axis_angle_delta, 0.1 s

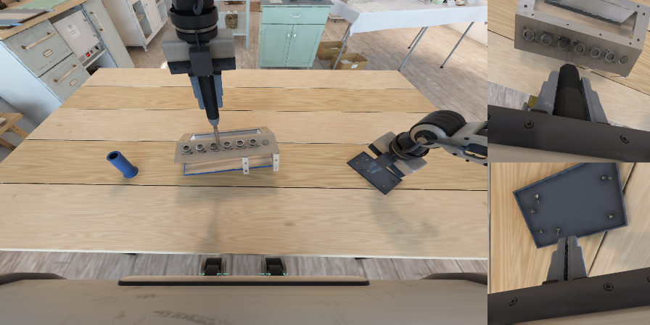R 400 -412 51, 18 -9 -98, -88 -46 -12, 2. L 427 72 275, 0 0 -100, 16 -99 0, 28. Base. Head 0 55. Camera 112 0 494, 57 0 -82, 0 -100 0

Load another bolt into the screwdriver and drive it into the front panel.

right position: -2.3 4.9 -0.5; rotation: 0.95 0.20 -0.24 15.1; gripper: 0.0
left position: -2.7 -4.1 0.1; rotation: -0.02 -0.01 1.00 1.2; gripper: 0.0
base: 0.0 0.0 0.0
